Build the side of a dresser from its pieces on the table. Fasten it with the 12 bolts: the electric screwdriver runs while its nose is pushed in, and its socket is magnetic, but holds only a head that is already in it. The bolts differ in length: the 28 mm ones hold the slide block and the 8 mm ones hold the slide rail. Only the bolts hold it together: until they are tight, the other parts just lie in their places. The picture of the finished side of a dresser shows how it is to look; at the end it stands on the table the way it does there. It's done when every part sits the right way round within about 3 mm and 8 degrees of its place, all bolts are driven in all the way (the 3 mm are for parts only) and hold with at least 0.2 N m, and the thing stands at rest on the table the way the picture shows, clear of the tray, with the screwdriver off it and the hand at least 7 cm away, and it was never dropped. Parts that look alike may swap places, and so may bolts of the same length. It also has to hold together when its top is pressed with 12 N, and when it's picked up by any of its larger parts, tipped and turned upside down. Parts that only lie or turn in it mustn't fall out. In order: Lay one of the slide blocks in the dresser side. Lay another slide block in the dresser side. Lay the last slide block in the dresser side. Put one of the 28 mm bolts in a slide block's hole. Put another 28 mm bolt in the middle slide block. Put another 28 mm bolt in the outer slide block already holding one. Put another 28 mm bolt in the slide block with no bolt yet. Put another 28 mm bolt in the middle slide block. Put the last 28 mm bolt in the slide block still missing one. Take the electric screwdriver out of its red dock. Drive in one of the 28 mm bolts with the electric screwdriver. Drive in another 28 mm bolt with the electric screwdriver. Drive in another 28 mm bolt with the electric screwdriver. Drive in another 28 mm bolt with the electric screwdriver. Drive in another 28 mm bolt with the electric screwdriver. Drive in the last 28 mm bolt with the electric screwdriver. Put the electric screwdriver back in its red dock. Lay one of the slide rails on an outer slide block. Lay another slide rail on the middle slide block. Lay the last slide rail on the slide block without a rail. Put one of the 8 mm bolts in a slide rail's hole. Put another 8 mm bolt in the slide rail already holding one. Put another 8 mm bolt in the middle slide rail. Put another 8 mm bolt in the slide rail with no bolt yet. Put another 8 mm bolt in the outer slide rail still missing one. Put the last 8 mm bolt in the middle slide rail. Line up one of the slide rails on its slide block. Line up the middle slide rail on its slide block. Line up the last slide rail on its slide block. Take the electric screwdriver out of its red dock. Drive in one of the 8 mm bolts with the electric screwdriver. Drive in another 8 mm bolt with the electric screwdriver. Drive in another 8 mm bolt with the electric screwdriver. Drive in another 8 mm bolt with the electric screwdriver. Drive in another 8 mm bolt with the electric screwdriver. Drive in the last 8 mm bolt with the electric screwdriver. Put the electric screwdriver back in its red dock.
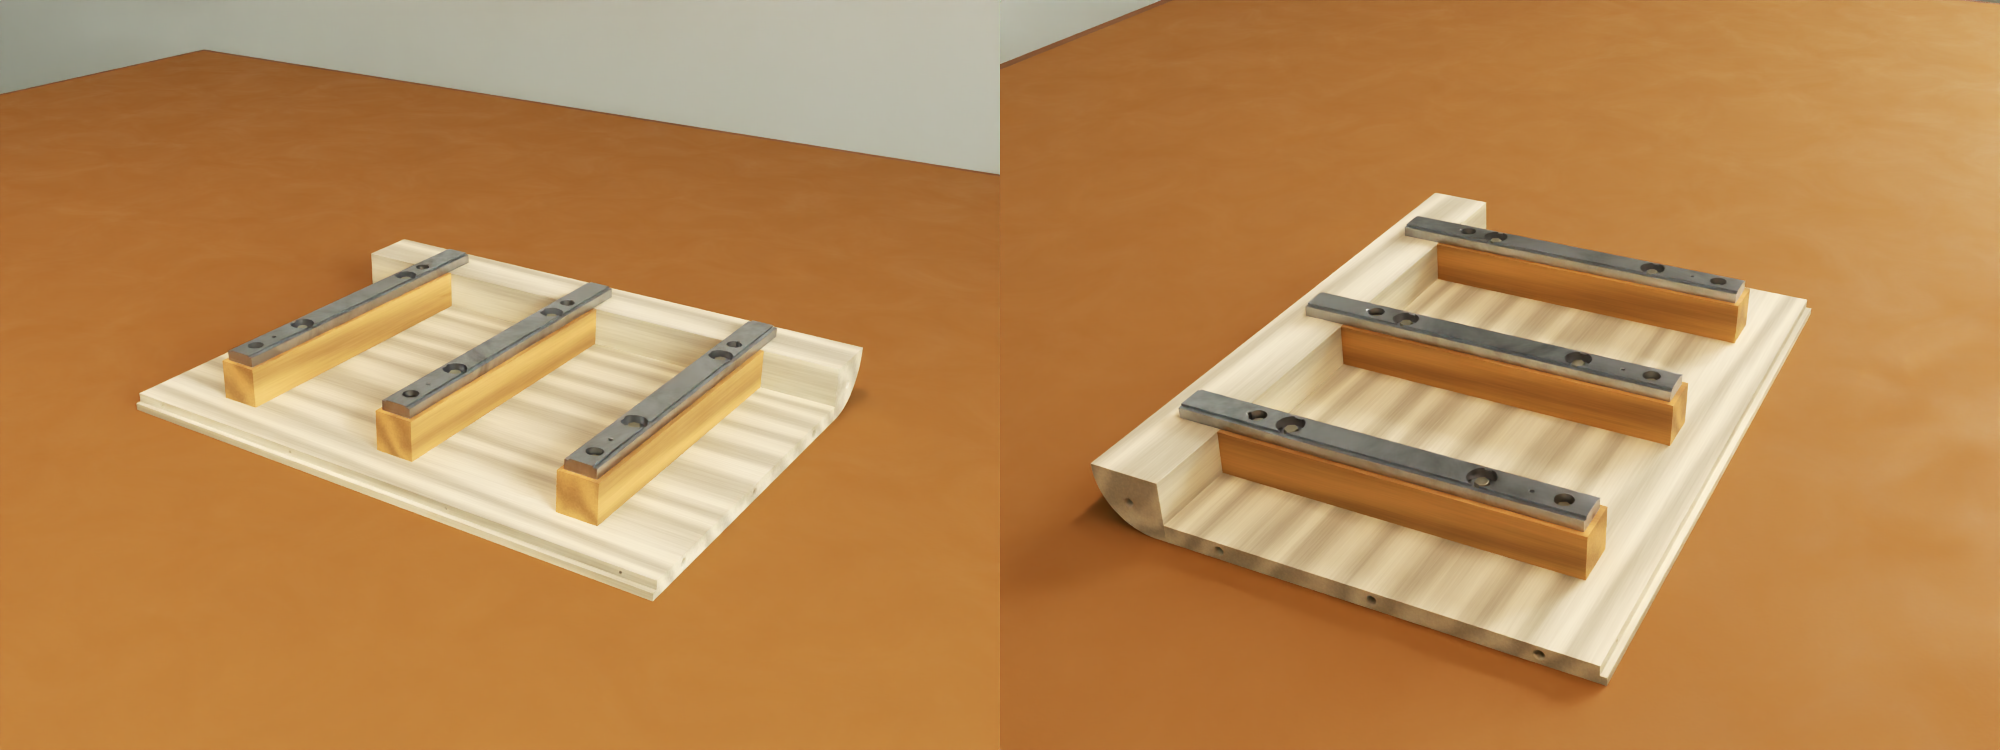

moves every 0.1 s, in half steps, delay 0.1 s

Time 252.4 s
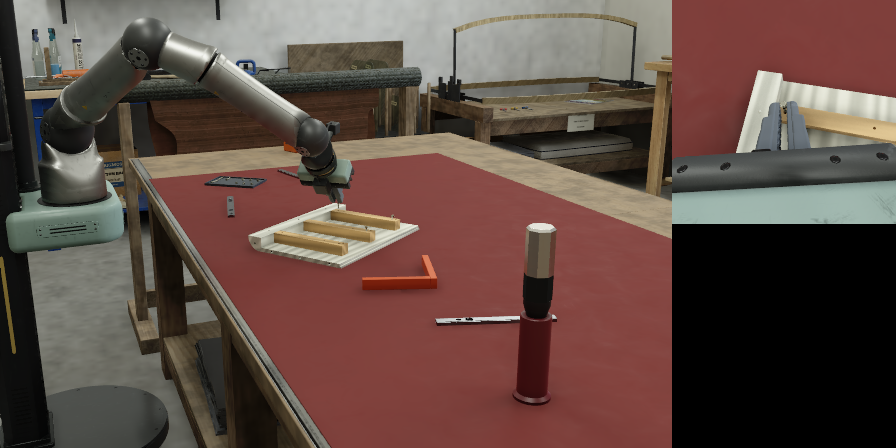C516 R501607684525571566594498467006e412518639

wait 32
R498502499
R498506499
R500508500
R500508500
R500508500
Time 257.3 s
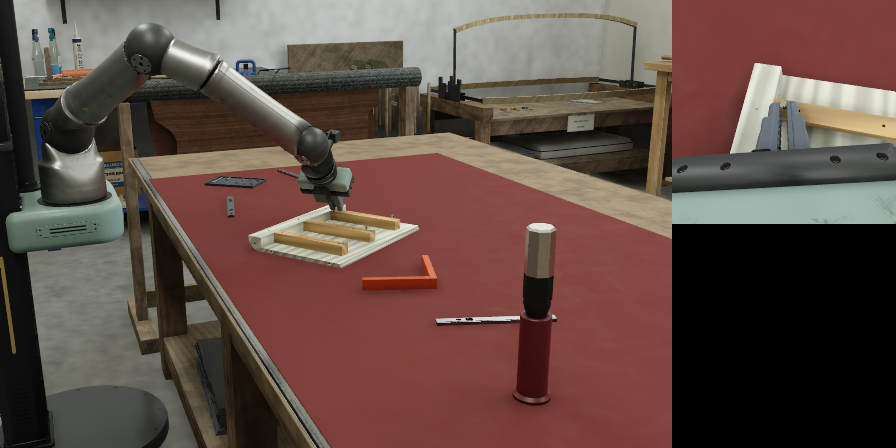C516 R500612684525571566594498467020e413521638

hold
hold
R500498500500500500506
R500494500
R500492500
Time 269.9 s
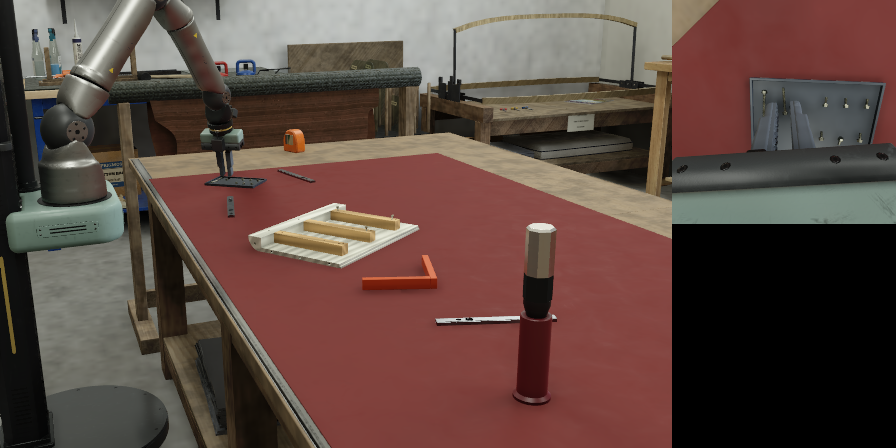C516 R422617798506597522598498482012e392492732

R501510503
R499512502
R500512500
R500510500
R500506500
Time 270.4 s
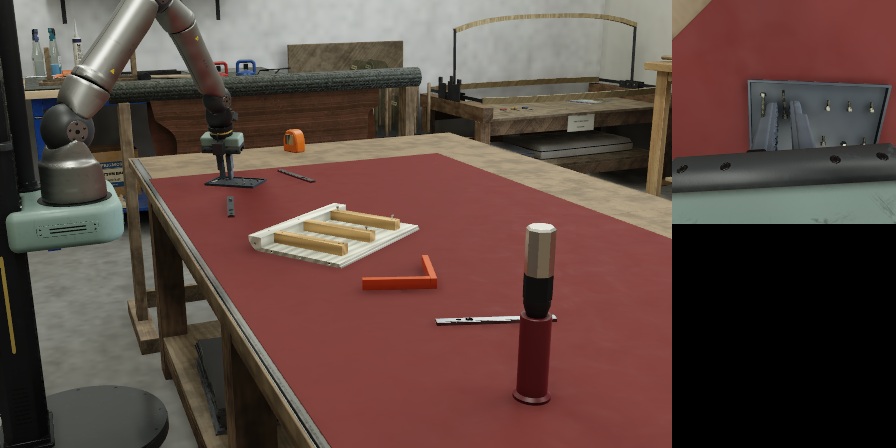C516 R422620798506597522598498482012e393493734

hold
hold
R500500500500500500488
hold
hold
hold
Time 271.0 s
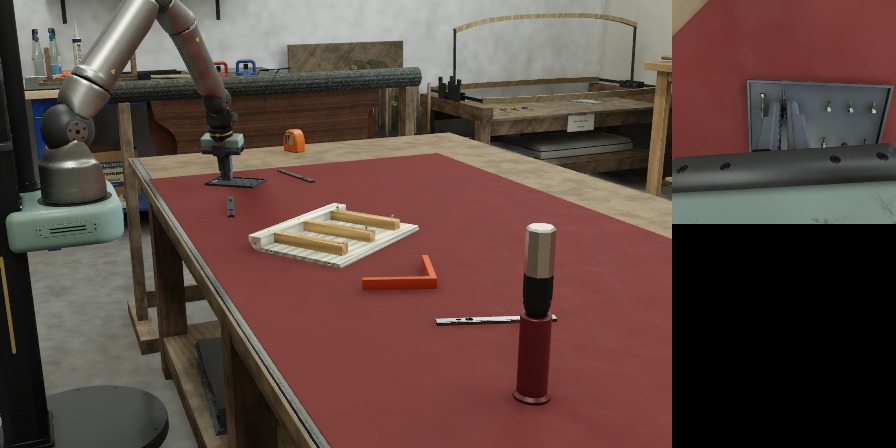C516 R422621798506597522598498482006e393493734

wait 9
R500498500
R500496500
R502490497
R504484493497500501500
R508480481494498501500
R515476467492498502500
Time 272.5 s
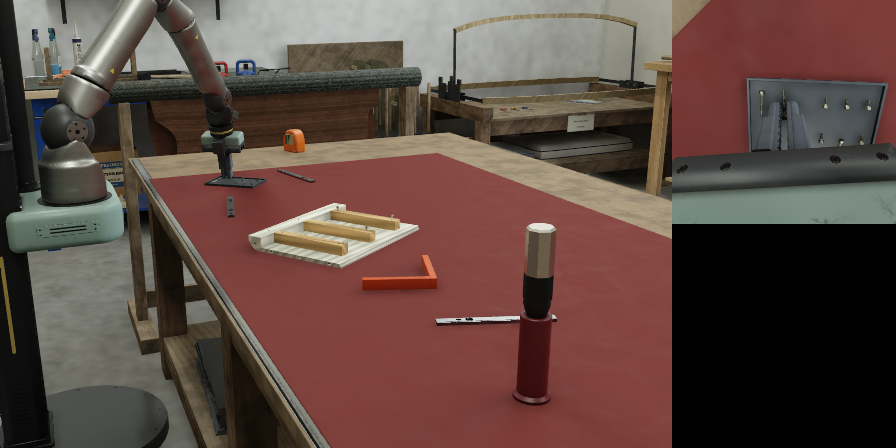C516 R422618797506598521598498482006e392492732

R527474446486496503500
R535476425481496504500
R541480412478496504500
R543482403478494504500
R544486402476494503500
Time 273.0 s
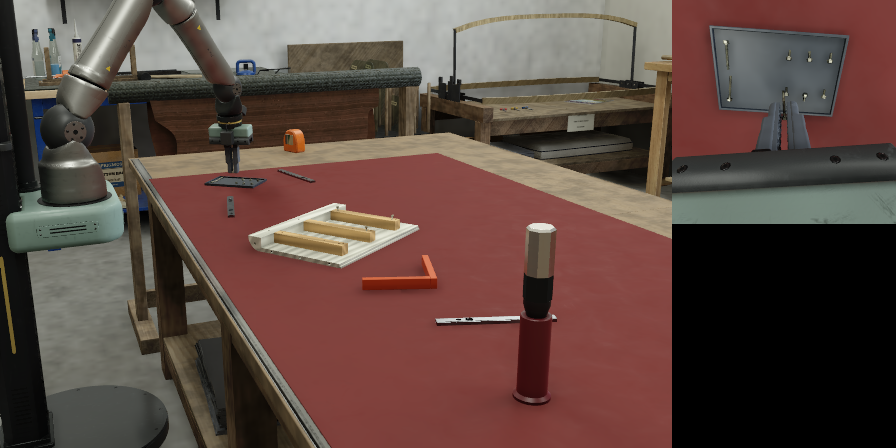C516 R431612778502600506599499486006e393488724

R542486401476494503500
R543488403474494502500
R544490402474494502500
R545490400474494502500
R546490401474494502500
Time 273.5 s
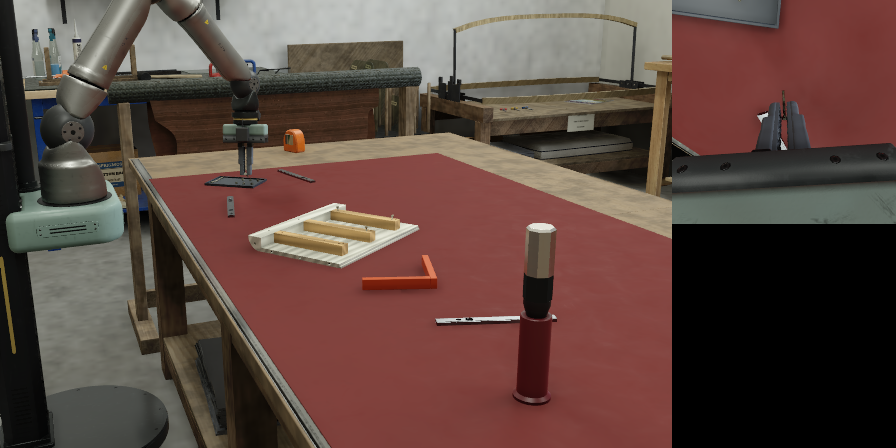C516 R442609751500599483600499492006e395488719

R545490403474494502500
R545492403474494502500
R545490403476492501500
R545492403476492501500
R544492402476494501500
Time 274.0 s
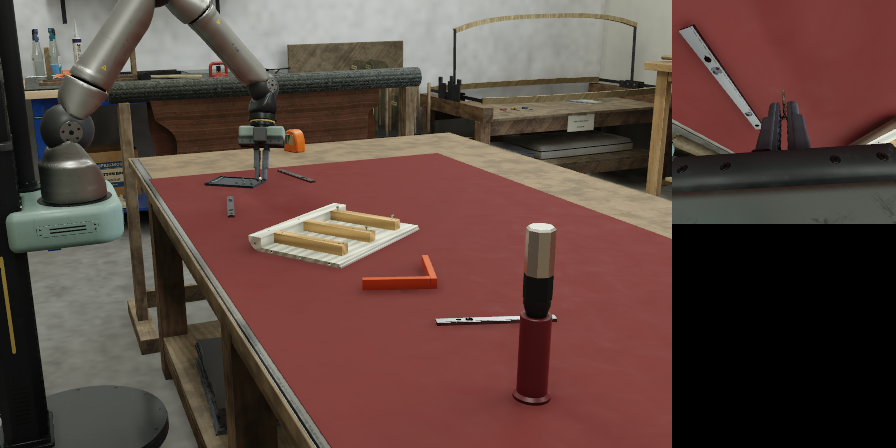C516 R455606723499592461600500499006e400490716

R545492403476494501500
R546492401476494501500
R546496401474494499500
R545496403475492498500
R541494402475492498500
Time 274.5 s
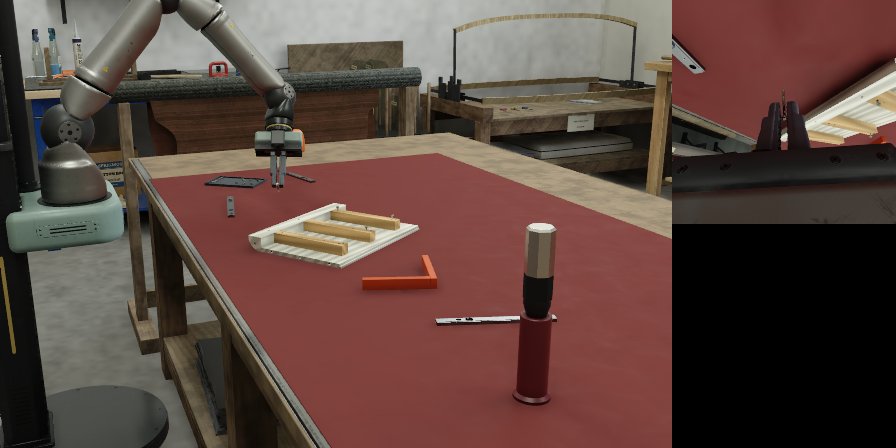C516 R467605696501581441600501504006e407494715

R542494401475494498500
R545498403477494499500
R544500405477492499500
R544500405475492498500
R544500405476492496500
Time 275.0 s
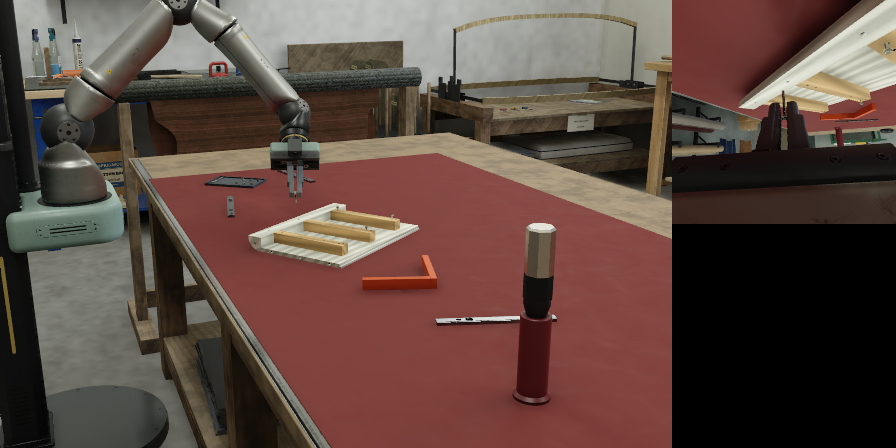C516 R479604668506565425599502510006e416502714

R544500405476492496500
R544502405476494496500
R546504406476494496500
R543504406476492496500
R545506407478492497500
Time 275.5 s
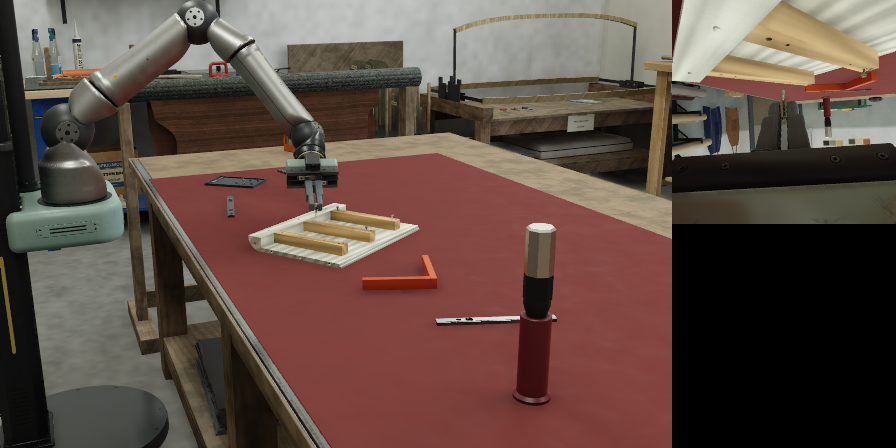C516 R491604641512546412599503515006e426514712

R541510417481494497500
R533516428482494495500
R523518448485494497500
R517520468491496499500
R508514484
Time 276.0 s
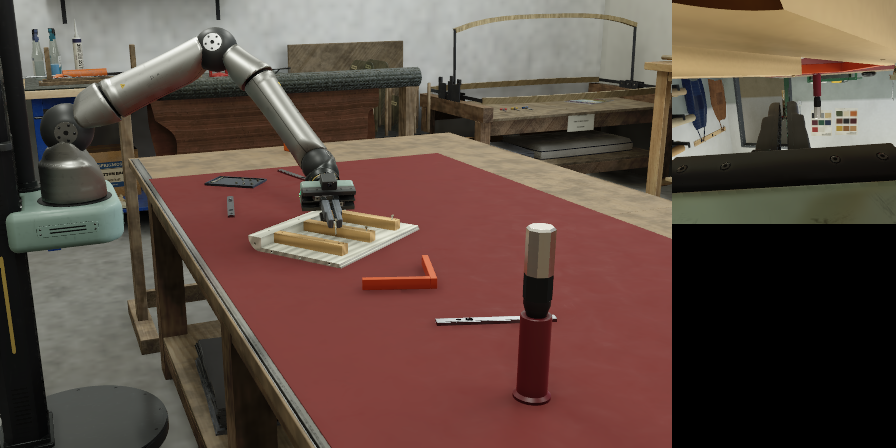C516 R500608622518531407598504520006e435528709

R502510494
hold
hold
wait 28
R500502500
R500504500
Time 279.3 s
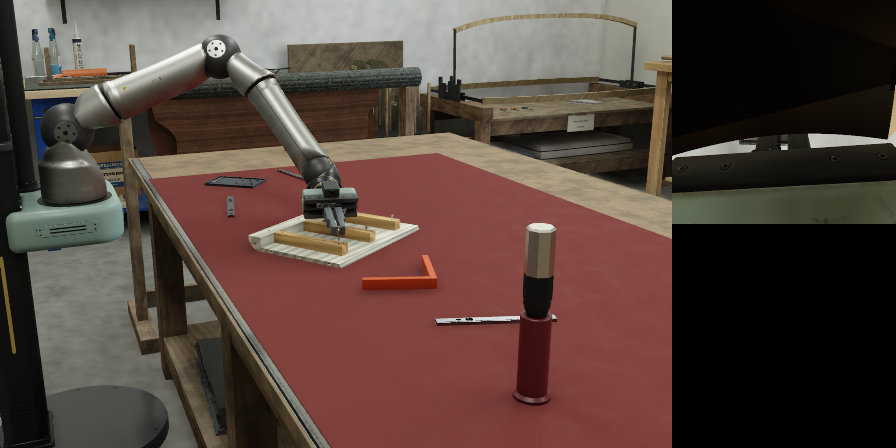C516 R501610620518530407598504520006e435529708

R500506500
R500506500
R500508500
R500510500
R500510500
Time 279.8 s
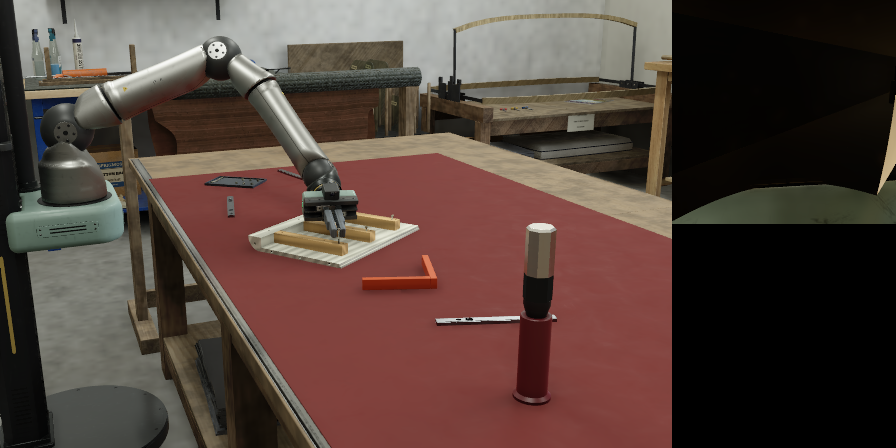C516 R500612620518530407598504520006e436531708

R500508500
hold
hold
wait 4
R500500500500500500514
R500500500500500500506
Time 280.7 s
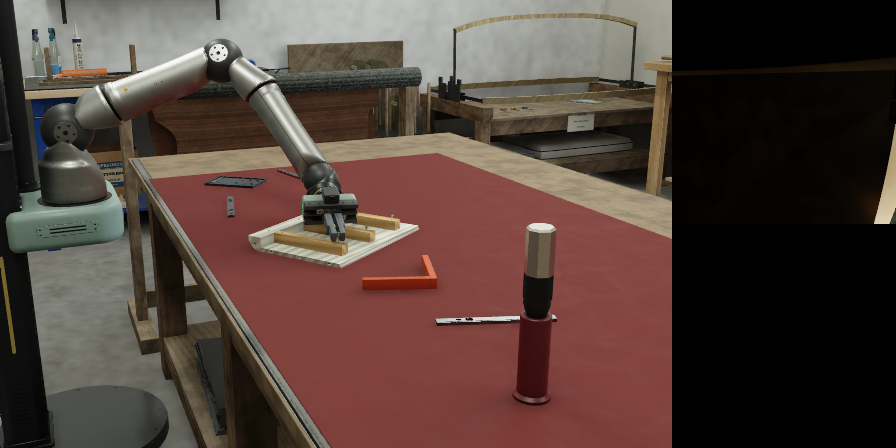C516 R500613620518530407598504520006e436532709

hold
hold
hold
hold
hold
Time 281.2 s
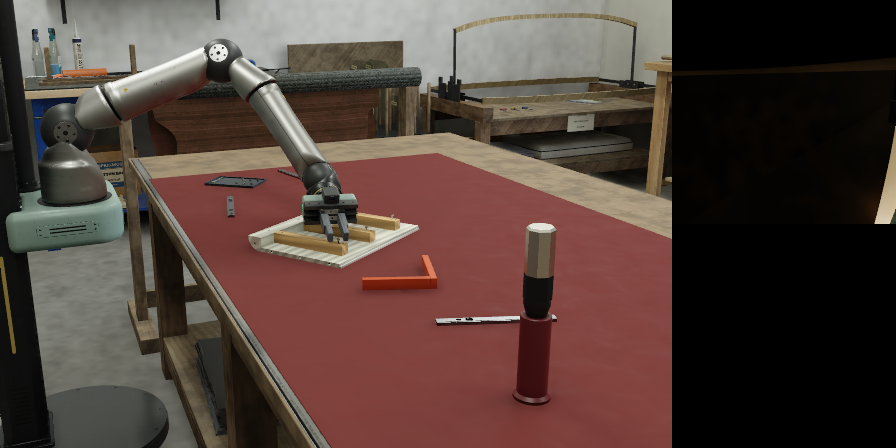C516 R500613620518530407598504520016e436532709

hold
R502498501500500500506
R502494501
R500490500
R498490499
